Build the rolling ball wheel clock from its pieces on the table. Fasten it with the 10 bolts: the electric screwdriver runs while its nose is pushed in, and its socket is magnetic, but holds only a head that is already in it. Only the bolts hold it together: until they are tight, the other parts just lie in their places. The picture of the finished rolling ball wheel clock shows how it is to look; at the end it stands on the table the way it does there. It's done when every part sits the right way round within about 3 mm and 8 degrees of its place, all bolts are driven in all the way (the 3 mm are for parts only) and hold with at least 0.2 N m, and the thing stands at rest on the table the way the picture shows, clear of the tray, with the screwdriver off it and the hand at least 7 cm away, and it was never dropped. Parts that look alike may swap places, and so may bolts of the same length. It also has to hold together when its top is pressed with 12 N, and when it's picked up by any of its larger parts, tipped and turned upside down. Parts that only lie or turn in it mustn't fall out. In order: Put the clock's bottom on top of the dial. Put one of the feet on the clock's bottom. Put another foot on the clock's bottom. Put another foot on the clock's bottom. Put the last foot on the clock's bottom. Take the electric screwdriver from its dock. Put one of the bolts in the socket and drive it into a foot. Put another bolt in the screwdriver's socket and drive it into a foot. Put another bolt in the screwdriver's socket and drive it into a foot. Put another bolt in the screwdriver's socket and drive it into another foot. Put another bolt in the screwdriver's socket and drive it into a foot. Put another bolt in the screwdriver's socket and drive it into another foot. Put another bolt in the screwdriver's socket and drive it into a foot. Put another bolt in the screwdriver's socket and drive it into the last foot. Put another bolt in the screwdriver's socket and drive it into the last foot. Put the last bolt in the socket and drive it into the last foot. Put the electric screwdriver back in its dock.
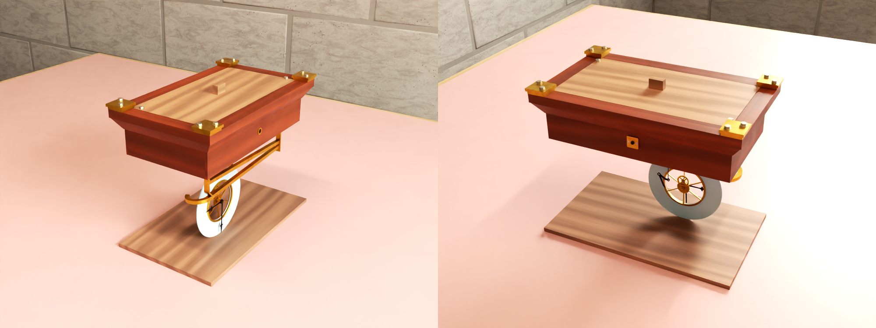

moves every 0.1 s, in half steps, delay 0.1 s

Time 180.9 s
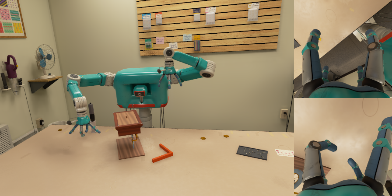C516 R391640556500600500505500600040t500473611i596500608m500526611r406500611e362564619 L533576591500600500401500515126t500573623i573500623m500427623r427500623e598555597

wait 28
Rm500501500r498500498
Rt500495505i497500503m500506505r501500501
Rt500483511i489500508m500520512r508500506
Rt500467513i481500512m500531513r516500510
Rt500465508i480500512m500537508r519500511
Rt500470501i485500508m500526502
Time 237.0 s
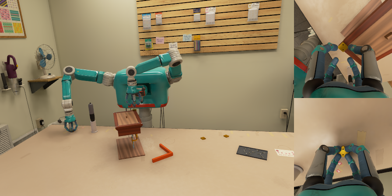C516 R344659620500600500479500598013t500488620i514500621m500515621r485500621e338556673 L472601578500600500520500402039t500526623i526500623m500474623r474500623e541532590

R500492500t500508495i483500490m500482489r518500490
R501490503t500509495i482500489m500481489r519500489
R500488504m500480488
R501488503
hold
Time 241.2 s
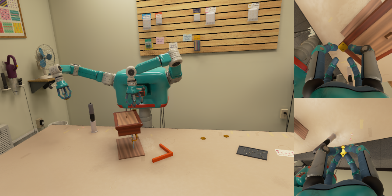C516 R347590618527596490482516597013t500488620i514500621m500515622r485500621e341552695 L471601578500600500520500402039t500526623i526500623m500474623r474500623e541532590

R556476468496500489500m500481488 L501488503501502503500
R567488462494500489500 L501480503503506508500
R574492461494500489500 L504476502503514517500
R578492458496500489500 L504474500507522529500
R580492457496500489500 L504474500509528539500
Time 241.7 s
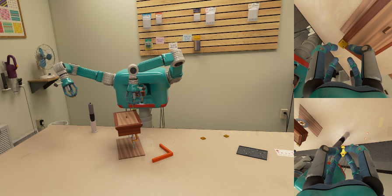C516 R366587608537592486484521596013t500488620i514500621m500514622r486500621e340549686 L471597578487599504509505401039t500526623i526500623m500474623r474500623e549533589

R578492456495500487500 L503476499508532547500
R578492456495500487500e502484455 L503476499505536553500
R578492456496500489500 L504478500504536554500
R576492457494500489500 L504478502502532555500
R575496459495502487500 L504478502499530556500
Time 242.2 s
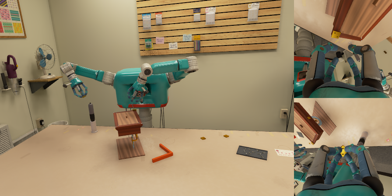C516 R388586595547586483486527595013t500488620i514500621m500514621r486500621e341546673 L471591578445581519473504404039t500526623i526500623m500474623r474500623e571548585

R576496461496502489500 L502478501495528557500
R580494463496500489500 L501480498491526560500
R575494463494500489500 L501484494491524560500
R570490461494500489500e516484450 L499490493489520561500
R571484459494500489500 L496492489486516562500
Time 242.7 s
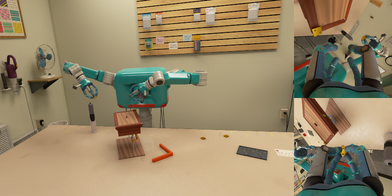C516 R409585584556580479490532594013t500488620i514500621m500514621r486500621e345542659 L471586577415544530456476413039t500526623i526500623m500474623r474500623e583573585

R571476459494500489500 L496492489483514563500
R566470464495500487500 L494492489483510563500
R561460466495500487500 L492488492484504561500
R562450468496500489500 L492484499484500561500
R561450470496500489500e530480463 L490480502485498554500
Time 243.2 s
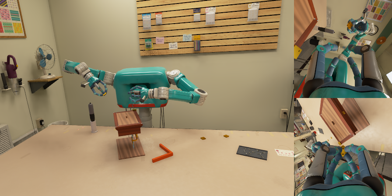C516 R428576573564573476493536593013t500488620i514500621m500514621r486500621e351539645 L469583574406495534475441423039t500526623i526500623m500474623r474500623e579606590

R561462470494500489500 L480482506488498543500
R558480473494500489500 L467482511492498529500
R552496477496500489500 L458482516495500515500
R540506483497502492500 L456484520499500506500
R527510492 L456484520
